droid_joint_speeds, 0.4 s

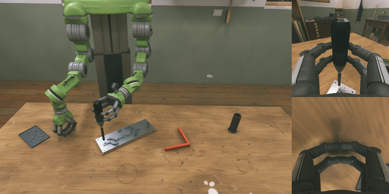R joints 14 -16 82 33 42 -126 76, 492 -311 6, -3 -3 -100, 70 -72 0, 0, tips 18 -7 130, 18 6 130, -18 6 130, -18 -6 130. L joints -20 -18 64 60 59 -40 54, 636 -113 212, 70 -70 -12, -71 -71 -1, 27, tips 18 21 146, 18 -22 146, -18 -22 146, -18 21 145. Torso joints 612. Base. Camera 1292 -64 717, -81 20 -55, 23 97 1

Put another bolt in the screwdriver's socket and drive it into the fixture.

[0.00, 0.00, 0.01, 0.00, 0.01, -0.01, 0.01, 1.00, 0.001, 0.007, -0.005, 0.000, -0.011, -0.006, 0.000, -0.009, -0.005, 0.000, 0.009, -0.005, 0.00, 0.00, 0.00, 0.00, 0.00, 0.00, 0.00, 0.90, 0.000, 0.000, 0.000, 0.000, 0.000, 0.000, 0.000, 0.000, 0.000, 0.000, 0.000, 0.000, 0.000, 0.000, 0.000, 0.000]
